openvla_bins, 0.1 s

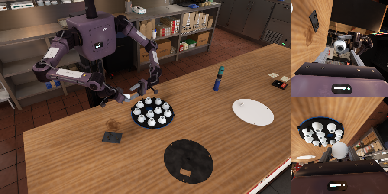R -129 4 1153, 43 18 88, -70 -55 45, 54. L -90 -22 1189, -70 46 -55, 9 -70 -70, 72. Base. Camera 928, 0 -77 -64

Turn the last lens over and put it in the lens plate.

128 128 128 128 128 128 106 126 129 126 128 128 128 167 128 128 128
